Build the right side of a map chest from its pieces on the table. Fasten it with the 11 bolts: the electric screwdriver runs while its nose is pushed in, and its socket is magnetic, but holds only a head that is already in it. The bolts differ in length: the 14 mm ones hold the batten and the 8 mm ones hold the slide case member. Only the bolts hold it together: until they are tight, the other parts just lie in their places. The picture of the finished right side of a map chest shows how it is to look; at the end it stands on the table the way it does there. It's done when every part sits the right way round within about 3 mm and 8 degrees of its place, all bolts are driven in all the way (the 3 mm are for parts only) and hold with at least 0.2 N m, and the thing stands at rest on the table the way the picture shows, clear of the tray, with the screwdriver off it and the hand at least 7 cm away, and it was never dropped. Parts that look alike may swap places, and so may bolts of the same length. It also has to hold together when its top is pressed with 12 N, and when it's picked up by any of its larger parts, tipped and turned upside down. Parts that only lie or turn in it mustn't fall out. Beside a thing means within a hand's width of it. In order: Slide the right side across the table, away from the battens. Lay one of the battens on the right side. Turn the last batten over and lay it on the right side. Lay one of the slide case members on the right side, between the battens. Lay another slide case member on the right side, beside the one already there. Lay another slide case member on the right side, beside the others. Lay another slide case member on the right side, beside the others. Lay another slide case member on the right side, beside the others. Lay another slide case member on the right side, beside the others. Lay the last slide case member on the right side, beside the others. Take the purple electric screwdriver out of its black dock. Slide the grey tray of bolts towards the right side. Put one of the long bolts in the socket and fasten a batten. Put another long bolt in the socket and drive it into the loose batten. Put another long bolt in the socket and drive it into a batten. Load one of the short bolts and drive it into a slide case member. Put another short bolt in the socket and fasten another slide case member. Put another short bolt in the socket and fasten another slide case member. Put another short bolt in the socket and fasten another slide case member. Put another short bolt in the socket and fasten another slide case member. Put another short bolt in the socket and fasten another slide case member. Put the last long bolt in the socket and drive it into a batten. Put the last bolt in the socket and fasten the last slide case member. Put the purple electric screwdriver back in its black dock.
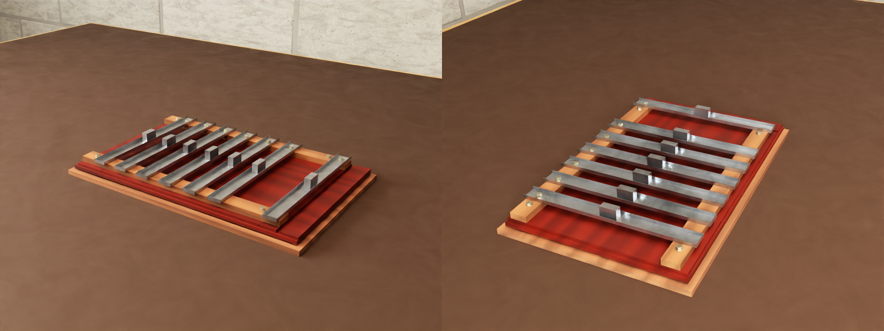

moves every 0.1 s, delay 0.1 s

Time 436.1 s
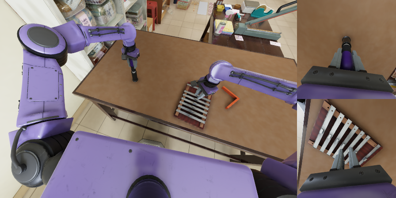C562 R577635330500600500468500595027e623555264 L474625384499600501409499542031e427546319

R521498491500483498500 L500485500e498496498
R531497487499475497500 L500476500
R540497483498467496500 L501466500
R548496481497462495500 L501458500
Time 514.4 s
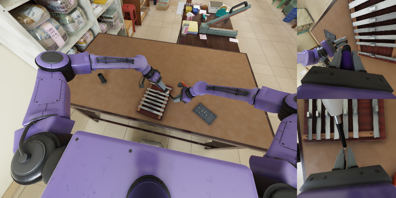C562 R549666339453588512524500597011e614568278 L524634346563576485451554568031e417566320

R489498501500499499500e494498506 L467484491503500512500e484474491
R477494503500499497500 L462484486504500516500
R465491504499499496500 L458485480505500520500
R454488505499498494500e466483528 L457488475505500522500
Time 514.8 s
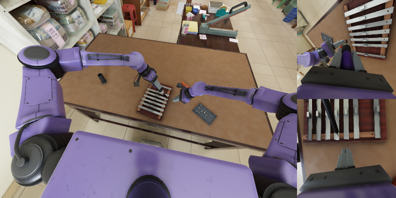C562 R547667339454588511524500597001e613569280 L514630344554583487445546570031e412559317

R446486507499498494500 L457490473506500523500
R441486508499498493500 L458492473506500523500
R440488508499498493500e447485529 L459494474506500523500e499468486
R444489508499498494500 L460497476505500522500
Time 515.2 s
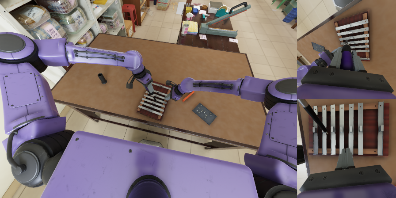C562 R531663341459591509522500598001e601563289 L501627336532595493436527572031e409546312

R451492507499498495500 L462501479505500521500
R463496507499499496500 L469505482504500518500
R473501505500499497500 L476508485503500514500
R484504503e478499506 L485509489502500509500
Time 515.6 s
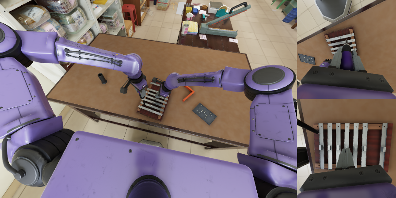C562 R514660344465594507520500598001e586560296 L489627329509600499432507573031e410538309

R492506501 L491507493501500505500
R497504500500500500500
hold
L500500499
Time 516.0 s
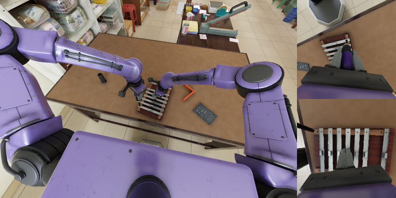C562 R510661345467594507519500598001e580559298 L485629326501600501432500573031e411535308

hold
hold
hold
hold
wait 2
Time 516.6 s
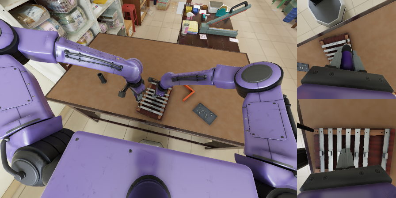C562 R510661345466594506519500598001e580559298 L485629326501600501432500573031e411535308

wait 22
L500500499
L500502498
L499505497
L498507497
L497508497501500500500
L498507498
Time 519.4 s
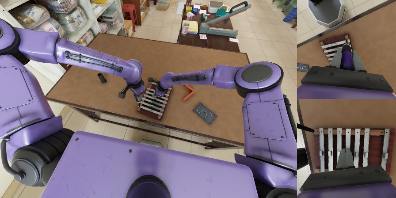C562 R510661345466594506519500598001e580559298 L484630325501600501432500573031e411536308

L499506499
L500505499
L500504500
L500503500
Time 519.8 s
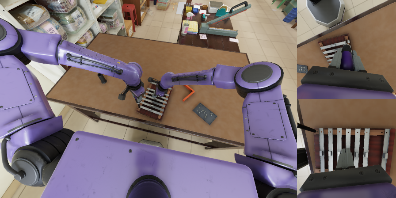C562 R510661345467594506519500598001e580559298 L484633325501600502432500573031e411536309

L500501500
hold
hold
hold
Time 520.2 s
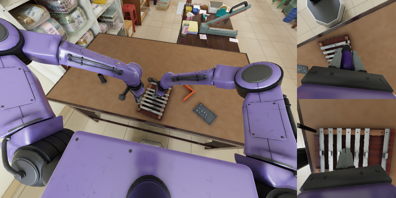C562 R510661345466594506519500598001e580559298 L484633325501600502432500573031e412537309

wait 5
L500498500
L500495500
hold
L500495501
L500498500
L500500501
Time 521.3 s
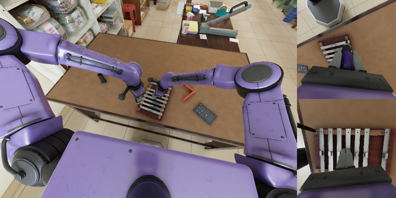C562 R510661345466594506519500598001e580559298 L484632325501600502432500573031e411536309

L500502500e500503504
L500504500
R500500500
hold
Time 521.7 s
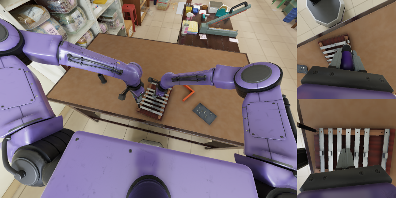C562 R510662345466594506519500598001e580559298 L484634325501600502432500573031e411538309

hold
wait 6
L499499499
L498496499
L498495500
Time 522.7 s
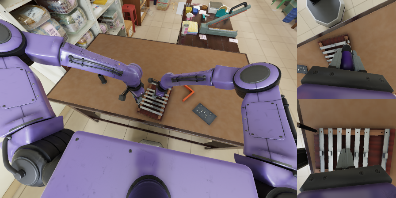C562 R510662345466594506519500598001e579560298 L484635325501600502432499573031e411538310

L499494500
L501497500
L501500500
L501502500
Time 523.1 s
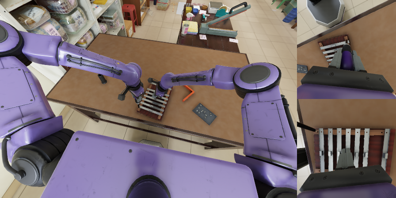C562 R510662345467594506519500598001e579560298 L483633325501600502432500573031e411538309

L501503500
L501503499
hold
hold
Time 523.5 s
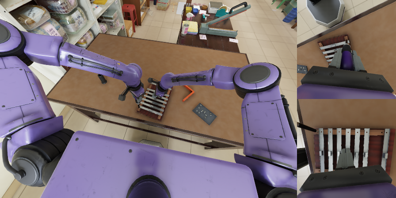C562 R510662345466594506519500598001e579560298 L484634325501600502432500573031e411538310

hold
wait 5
L500501500
L500503499
L500504499
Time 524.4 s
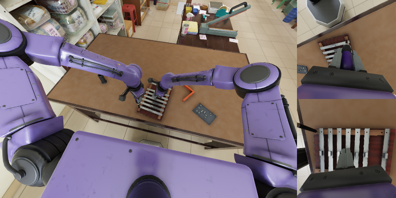C562 R510662345466594506519500598001e579560298 L484635325501600502432500573031e411538310

L499505499
L500505499
L500504499
L500504499
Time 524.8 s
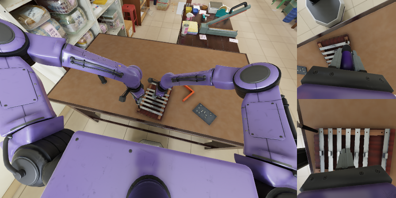C562 R510662345466594506519500598001e579560298 L484637325501600502432499573031e412539310

hold
L500504500
L500504500
hold
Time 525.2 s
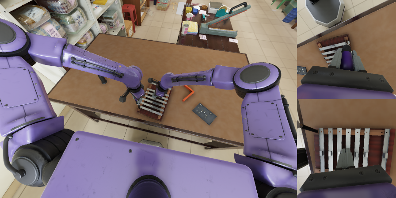C562 R510662345466594506519500598001e579560298 L484637325501600502432499573031e412539311

hold
hold
hold
hold
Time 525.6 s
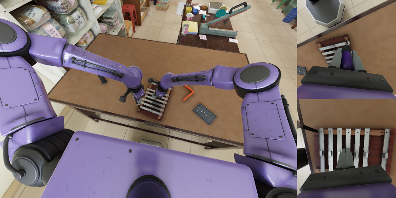C562 R510662345466594506519500598001e579560298 L484637325501600502432499573031e412539311

hold
hold
hold
L500503500
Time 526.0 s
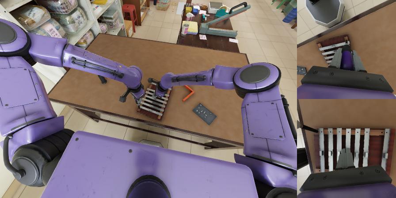C562 R510662345466594506519500598001e579560298 L484637325501600502432499573031e412539311

L500504500
hold
L500504500
hold
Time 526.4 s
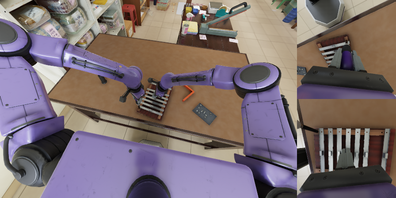C562 R510662345466594506519500598001e579560298 L484638325501600502432499573031e413539311

hold
hold
hold
hold
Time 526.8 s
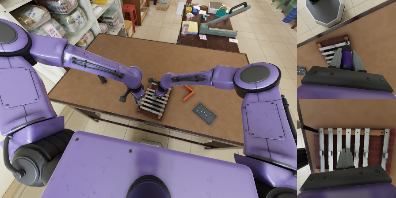C562 R510662345466594506519500598001e579560298 L484638325501600502432499573031e413539311

hold
hold
hold
L500503500
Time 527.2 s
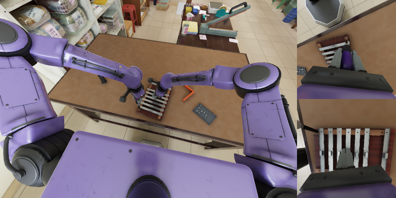C562 R510662345466594506519500598001e579560298 L484638325501600502432499573031e413539311

hold
R500501500
R501503500
R501506500 L500503500
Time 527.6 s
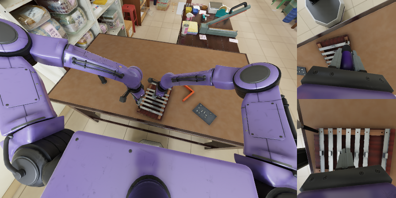C562 R510662345466594506519500598001e579560298 L484638325501600502432499573031e413539311

R501509501 L500504500
R500511501
R500512501
R500511500
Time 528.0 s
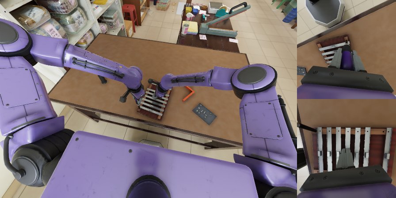C562 R510665345467594506519500598001e579561299 L484638325501600502432499573031e413539311

R500509500
R499506501
R500504501
L501503500
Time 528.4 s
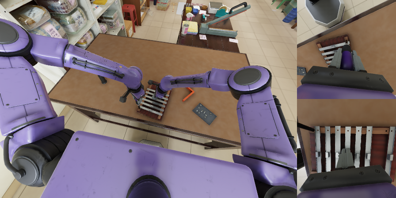C562 R510668345466594506519500598001e578563299 L484638325501600502432499573031e413539311

hold
L500504500
hold
hold
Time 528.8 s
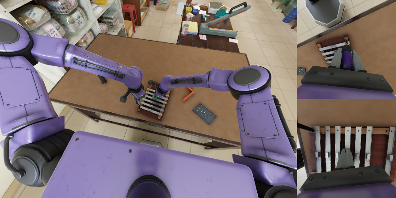C562 R510668345466594506519500598001e578563299 L484638325500600502432499573031e413539312

L499503500
L499503500499500500500
hold
L500503500
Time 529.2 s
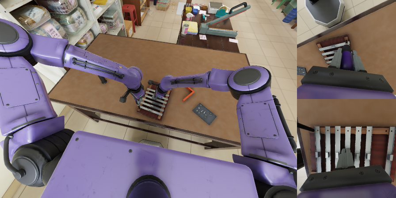C562 R510668345466594506519500598001e578563299 L484638325501600502432499573031e413539311

hold
hold
hold
hold
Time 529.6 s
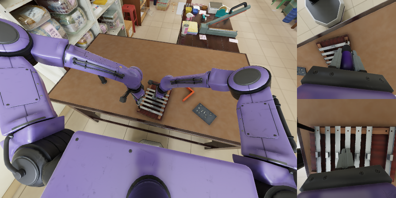C562 R510668345466594506519500598001e578563299 L484638325501600502432499573031e413539312

hold
hold
hold
hold
